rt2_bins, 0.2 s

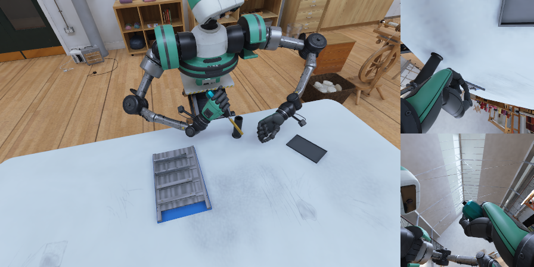R 329 -5 269, -46 82 33, 63 4 77, 0, tips 36 65 102, 20 36 71, 6 35 71, -9 29 68, -21 28 67. L 490 124 88, 75 -66 -4, 47 49 73, 0, tips 18 -40 106, 19 -53 108, 7 -43 70, -10 -41 62, -22 -40 56. Base. Camera 958 -240 694, -69 13 -71, 23 97 -5

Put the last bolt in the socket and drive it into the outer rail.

0 126 141 127 133 119 132 255 128 128 128 128 128 128 127 128 128 128 128 128 128 128 128 129 116 131 116 105 127 255 128 128 128 128 128 128 128 128 128 128 128 128 128 128 128 128 128 128
